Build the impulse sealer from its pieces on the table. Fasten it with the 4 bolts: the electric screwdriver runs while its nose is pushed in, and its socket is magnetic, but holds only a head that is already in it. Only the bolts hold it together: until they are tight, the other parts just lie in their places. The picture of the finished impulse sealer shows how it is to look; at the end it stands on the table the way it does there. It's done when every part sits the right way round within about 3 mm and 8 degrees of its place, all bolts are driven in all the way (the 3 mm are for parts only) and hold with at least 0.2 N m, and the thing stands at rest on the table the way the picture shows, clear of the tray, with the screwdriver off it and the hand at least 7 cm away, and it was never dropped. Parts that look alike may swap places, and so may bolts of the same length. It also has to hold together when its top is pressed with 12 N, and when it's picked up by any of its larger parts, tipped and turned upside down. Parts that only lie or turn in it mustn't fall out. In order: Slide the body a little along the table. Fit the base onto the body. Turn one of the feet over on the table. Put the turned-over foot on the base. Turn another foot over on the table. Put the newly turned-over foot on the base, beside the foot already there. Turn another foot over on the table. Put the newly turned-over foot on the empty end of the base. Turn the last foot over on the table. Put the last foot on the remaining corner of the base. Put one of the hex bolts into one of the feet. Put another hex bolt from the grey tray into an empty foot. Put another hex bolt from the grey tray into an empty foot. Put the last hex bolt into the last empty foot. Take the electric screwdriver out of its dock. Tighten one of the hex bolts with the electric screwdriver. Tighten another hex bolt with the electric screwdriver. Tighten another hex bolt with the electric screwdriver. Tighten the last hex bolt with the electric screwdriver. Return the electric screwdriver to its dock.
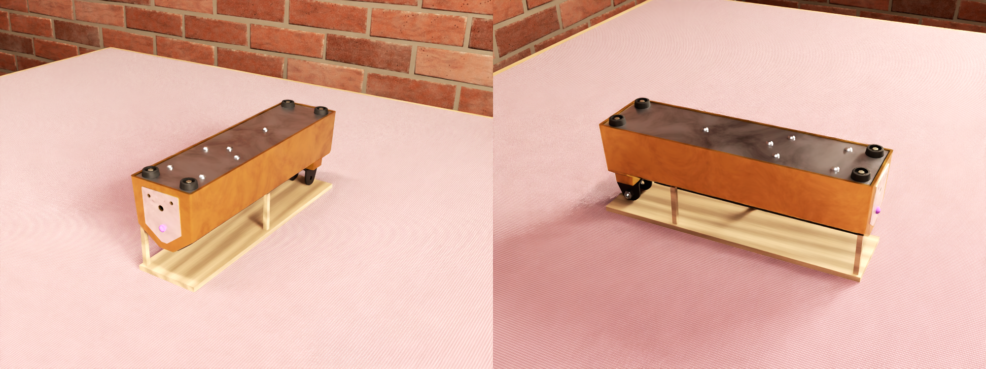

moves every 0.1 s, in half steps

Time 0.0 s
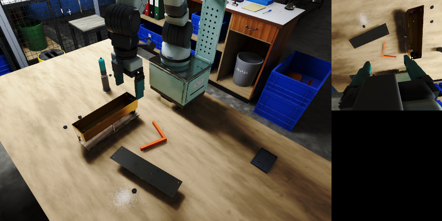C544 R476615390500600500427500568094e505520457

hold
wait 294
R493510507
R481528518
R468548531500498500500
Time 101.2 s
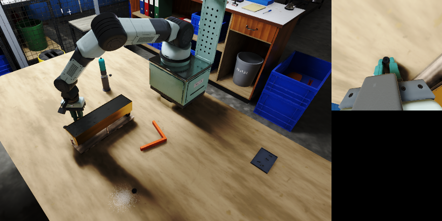C544 R400700433500600500600500503019e456581428

R501504484
R501504487
R500502489
hold
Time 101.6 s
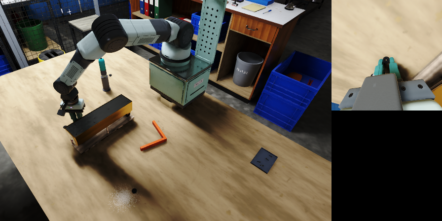C544 R401700430500600500600500503018e457582427

R500500497500500500515
R500500500500500500509
hold
hold
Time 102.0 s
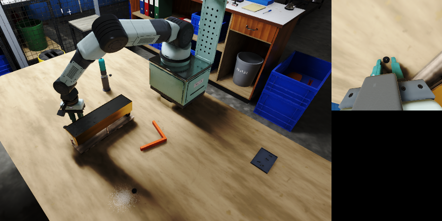C544 R401700430500600500600500503027e457582426

hold
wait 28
R500500503
R500498506
R500498508
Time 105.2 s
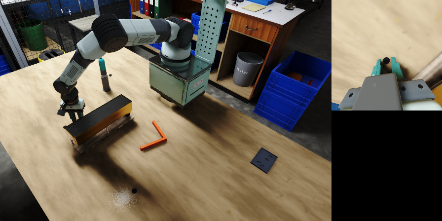C544 R401700431500600500600500503027e457582427

R500498508
R500500506
hold
hold
R500500500500500500496
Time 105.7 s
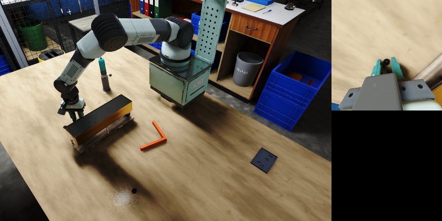C544 R401700432500600500600500503027e456582427

hold
R500500500500500500496
R500500500500500500496
hold
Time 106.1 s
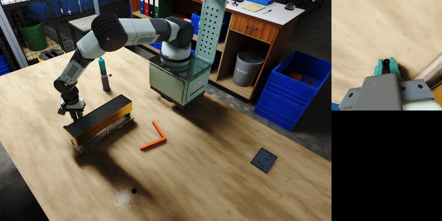C544 R401700432500600500600500503019e456582427

R500500500500500500496
hold
hold
hold
R500500500500500500496
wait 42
R500498500
R500492500
R504484501500498500500
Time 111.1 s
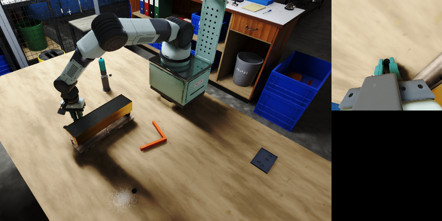C544 R401699432500600500600500503018e457581427

R511476505500496500500
R524462512501492499500e521462495
R542446517503486497500
R554436521503482497500
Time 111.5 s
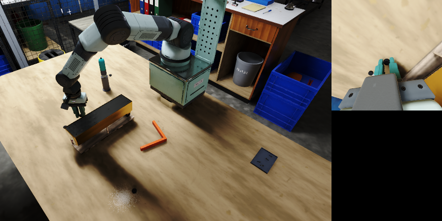C544 R406691434501600501600499509018e461573427

R564430525503478497500
R573430527503472497500
R577434526501470496500
R581440522501468496500
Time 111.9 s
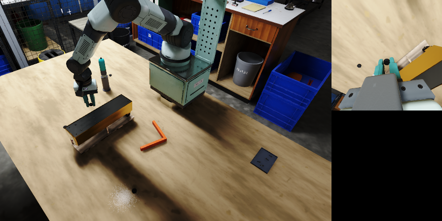C544 R420677440502600502596498528018e470555431

R588444520500464497500
R587450519499462499500
R581458516499464499500
R578466516500464500500
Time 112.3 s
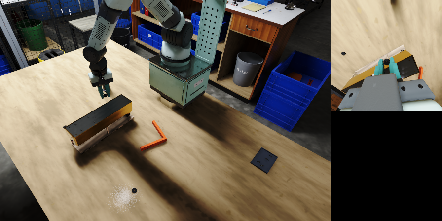C544 R436667443502600502587497549018e481539438

R573478516499464501500
R563492515499468501500
R548506513499476501500
R533510509499484501500
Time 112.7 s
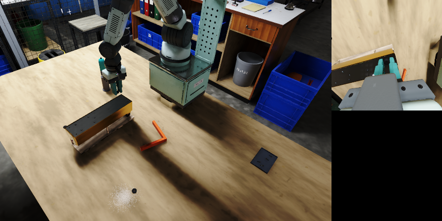C544 R451663446500600501573499569018e487531446

R517508505
R506504500500496500500
hold
R500500500
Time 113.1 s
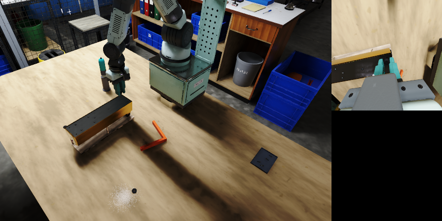C544 R454665447500600501568500573018e486531447

hold
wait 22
R500502500
R500504500
R503508500
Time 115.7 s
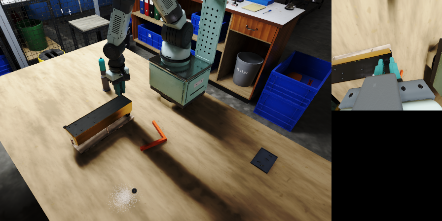C544 R454666447500600501568500573018e485531447

R501510501
R500512503
R500512500
R500510500
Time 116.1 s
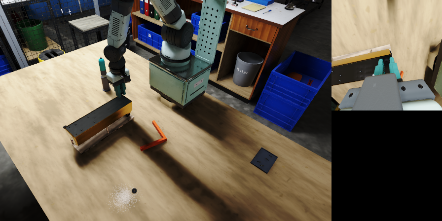C544 R454668447500600501568500573018e483533447

R500510500
R500510500
R499510499
R500508500
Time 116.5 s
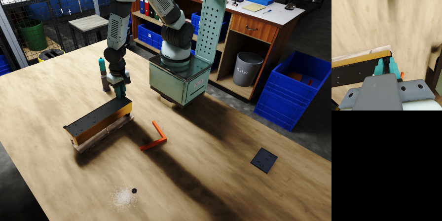C544 R454670447500600501568500573018e480534447

R500508500
R501506499
R500504500
R500500500
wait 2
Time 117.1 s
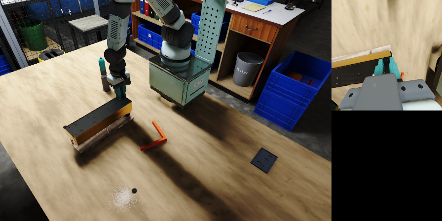C544 R454671447500600501568500573018e479534447

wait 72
R500500500500500500514
R500500500500500500509
hold
hold
R500500500500500500509
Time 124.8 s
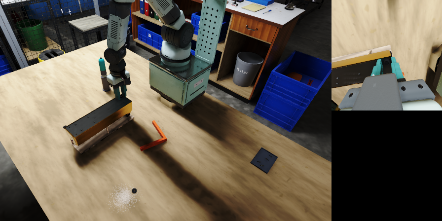C544 R454671447500600501568500573027e479534447

R500496500
R501490501
R499486510499498499500
R496482521498496496500
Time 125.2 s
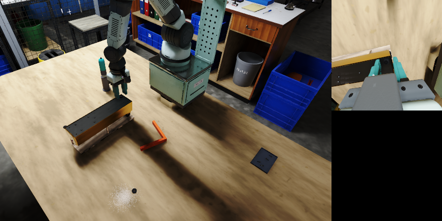C544 R454669449500600500567500574036e480533448

R497482544497492492500
R498482567495488487500
R503484585494484483500
R509490596494482480500
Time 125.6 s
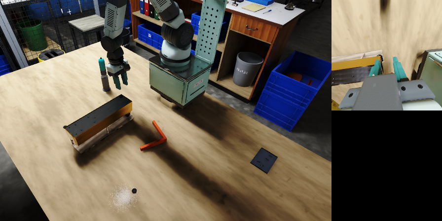C544 R454665461509600497561497579036e477530458

R512496602494482480500
R512498604492482479500
R509502602492480479500
R506508605494480480500
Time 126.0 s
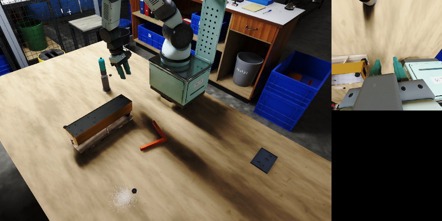C544 R456665486526596494547493588036e467532471

R500514605494480480500
R495514602494482480500
R486518602494480480500
R479522595494480480500
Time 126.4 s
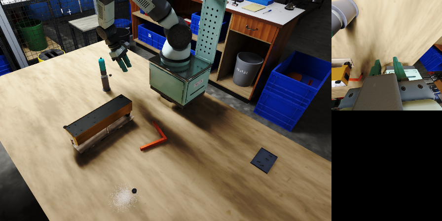C544 R455668507540591493533492594036e455540482

R469526589494482480500
R460528586494480480500
R451534575492480482500
R440540567492482482500
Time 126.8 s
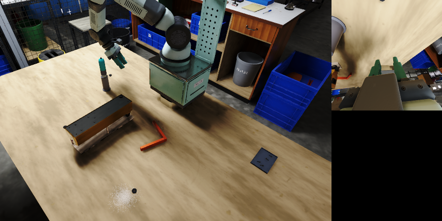C544 R445675525554584495518494598036e443555491

R430544557494482480500
R425544545495480482500
R425550531494480483500
R426554521494482483500
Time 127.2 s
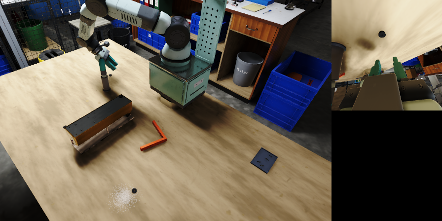C544 R429685534566575499504497600036e433577497

R441548510494486486500
R458540504495490490500
R475524501498494496500
R487510499
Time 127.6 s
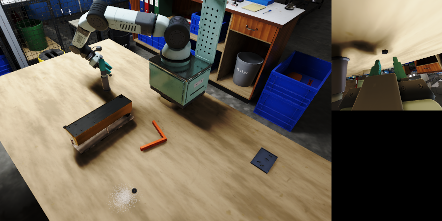C544 R421691535571571502497500600036e429594500

R494502500500498500500
hold
hold
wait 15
R500500500500500500496
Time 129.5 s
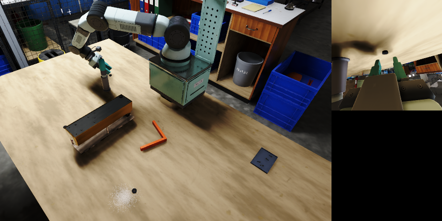C544 R421692535571571503496500600036e429594500

R503506500
R504512498
R507518498500500500496
R507520498
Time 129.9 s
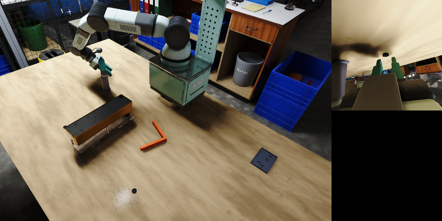C544 R422694534571571503496500600028e429596500

R507518498
R503514500
hold
R500502500
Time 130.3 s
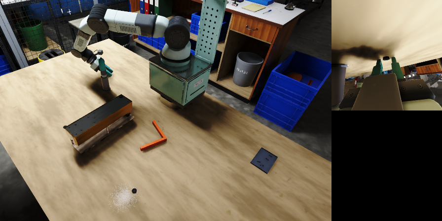C544 R423697534571571503496500600028e429598501

R500500500500500500496
hold
hold
hold
R500500500500500500496
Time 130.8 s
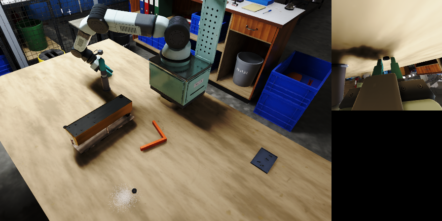C544 R423697534571571503496500600020e429598501

hold
R500500500500500500496
hold
R501500499500500500496
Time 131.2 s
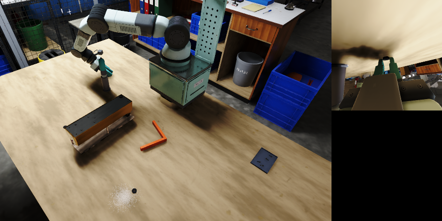C544 R423697534571571503496500600018e429598501

hold
R500500500
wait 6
R500498500
R500494500500500503500
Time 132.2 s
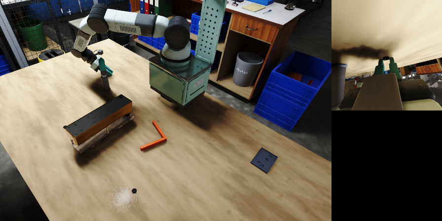C544 R423697534570571503496500600018e429597501

R497492500500500508500
R497494500499500516500e503466491
R496498499499500524500
R494502500500500533500
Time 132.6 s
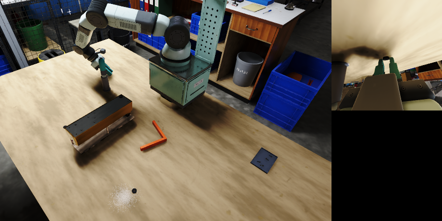C544 R422696534560580502497500600018e430590499

R493504499498500537500
R493504499498500540500
R493502499500500538500
R493502502500500538500
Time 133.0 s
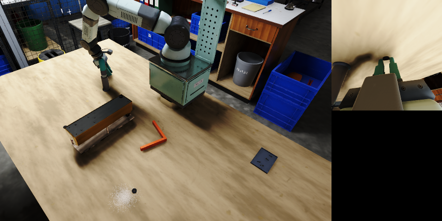C544 R421697534536593502496500600018e433577501

R493502502500500538500
R493500502498500537500
R494500500498500537500
R496502499498500534500
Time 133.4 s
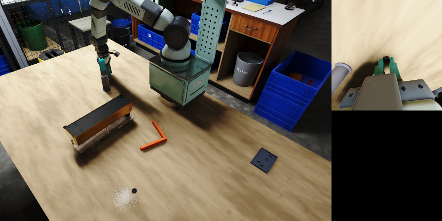C544 R420697534509600501496500600018e439566509

R501504499499500524500
R507506501499500513500
R513504501
R516504501499500501500
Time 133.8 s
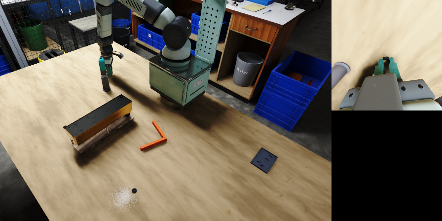C544 R421698534500600500496500600018e443563517

R517508499
R516508501
R518508501
R517510499
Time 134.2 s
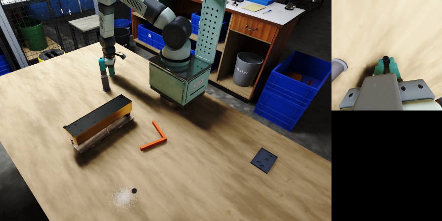C544 R424699534499600500496500600019e444562519

R517508499
R516504498
R511502500
R510502501
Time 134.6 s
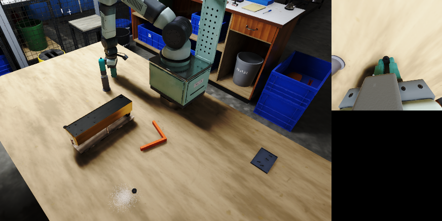C544 R427700534500600500496500600018e444563521

hold
R504500501500500500515
R501500501500500500509
hold
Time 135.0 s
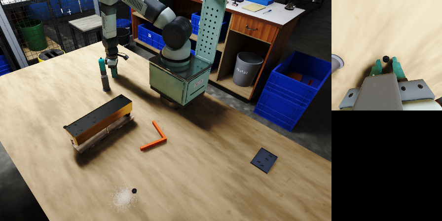C544 R428700534500600500496500600032e445562522

hold
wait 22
R499500499
R493500499
R487498499
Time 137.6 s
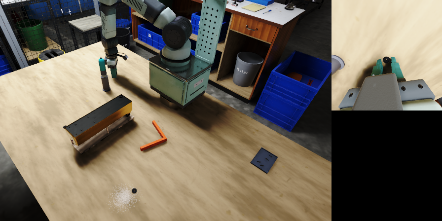C544 R427700534500600500496500600027e445563521

R487498499
R492498500
R497500500
hold
R499500499500500500496
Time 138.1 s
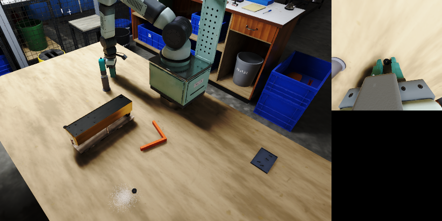C544 R425700534500600500496500600027e444563520

hold
hold
R500500500500500500496
hold
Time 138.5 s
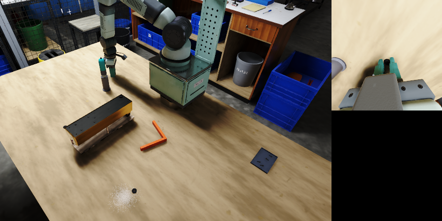C544 R425700534500600500496500600019e444563520

R500500500500500500496
hold
hold
hold
R500500500500500500496
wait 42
R500498500
R500494500
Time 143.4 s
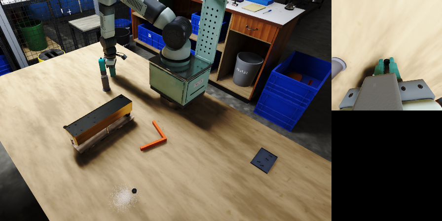C544 R425699534500600500496500600018e444563520

R496488499
R487482496500496500500
R471476490500492500500
R448472479501486499500
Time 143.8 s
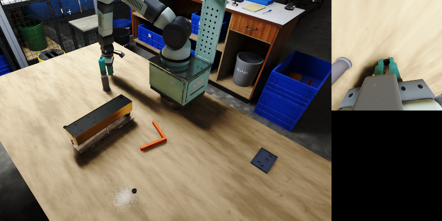C544 R421695533500600500492500600018e444560517

R431470471501480499500
R421466461500474500500
R421462456500472500500
R425458449500472500500
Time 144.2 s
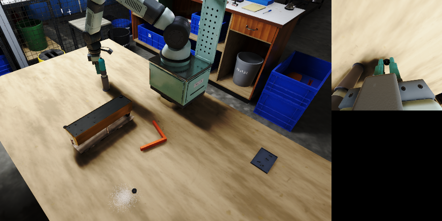C544 R407689525500600500476500597018e442559506

R430458443499472499500
R437458433499470499500
R448460424501470499500
R458460416500472500500
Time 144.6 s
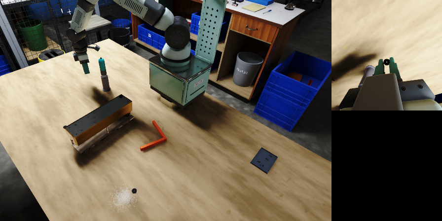C544 R392679509502600501453500588018e441558495

R473464412500472500500e507486443
R490468406500472500500
R507470402501470499500
R527472404500470497500
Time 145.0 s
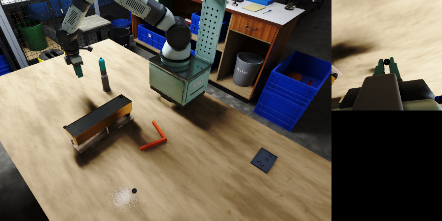C544 R391672489502600501435500576018e444553483

R540474411499472499500
R551478416499472499500
R560478416499470499500
R570482426500470497500
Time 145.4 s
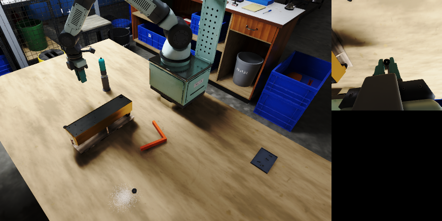C544 R401667473502600501422501563018e451546475

R579484431500472497500
R582484437500472497500
R582484442500472500500
R586486446500470500500
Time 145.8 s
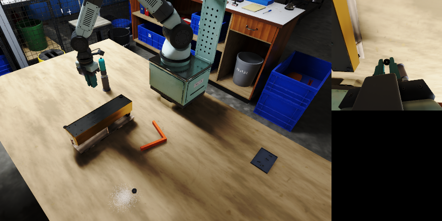C544 R421663458503600502410502543018e461537468

R589488452500470497500
R591490456500472497500
R594492459500472497500
R595498463499472499500
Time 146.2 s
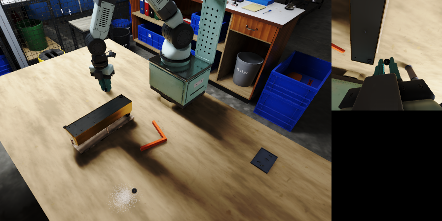C544 R440662449504600503403503523018e471531464

R598504463499470499500
R595508463500470497500
R582510468501474499500
R567514475501480499500
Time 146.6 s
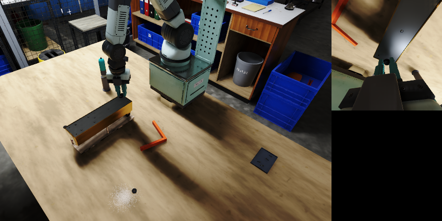C544 R459663442503600503400503502018e479529459

R546512483499486499500
R525506491499492499500
R510502495500496500500
hold
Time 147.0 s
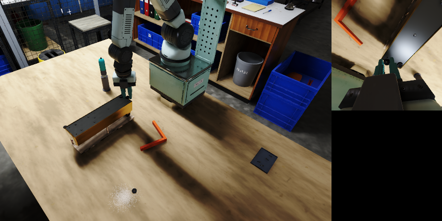C544 R464665440504600503400504497018e481529456

hold
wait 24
R500502500
R500506500
R500508500
